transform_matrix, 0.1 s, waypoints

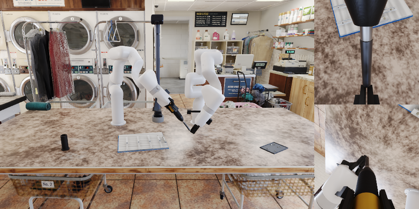R 434 92 242, 3 68 -73, -79 -43 -44, 36. L 455 228 106, -9 -51 -85, -99 17 0, 2. Camera 1715 -6 627, -96 0 -27, 0 100 0
right matrix: 0.610 -0.792 0.035 0.434 -0.594 -0.428 0.682 0.092 -0.525 -0.436 -0.731 0.242; gripper: 0.036
left matrix: -0.143 -0.986 -0.089 0.455 -0.842 0.168 -0.512 0.228 0.520 0.002 -0.854 0.106; gripper: 0.002

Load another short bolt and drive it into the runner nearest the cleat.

right matrix: 0.408 -0.911 0.065 0.433 -0.675 -0.252 0.693 0.093 -0.615 -0.326 -0.718 0.241; gripper: 0.001
left matrix: -0.146 -0.985 -0.092 0.454 -0.839 0.173 -0.516 0.226 0.524 0.002 -0.851 0.108; gripper: 0.000
